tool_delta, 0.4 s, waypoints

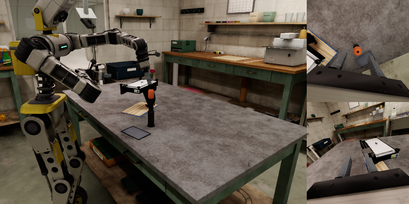R -298 300 1418, 55 18 82, 83 0 -56, 38. L -22 298 1249, 26 97 0, 0 0 -100, 63. Base. Camera 1336, 0 32 95, 100 0 0

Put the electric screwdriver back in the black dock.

R500500500500500500540 L500500500 B500500500
